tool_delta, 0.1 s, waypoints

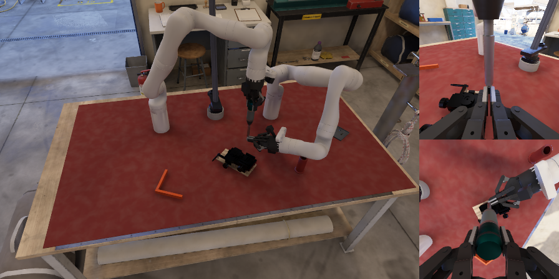R 181 744 948, 1 100 1, 50 0 -87, 34. L 203 950 937, -84 25 48, 50 0 87, 3. Camera 1093, 0 71 70, 100 0 0

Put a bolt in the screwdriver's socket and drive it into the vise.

R498499509499499500467 L500500500500499498497
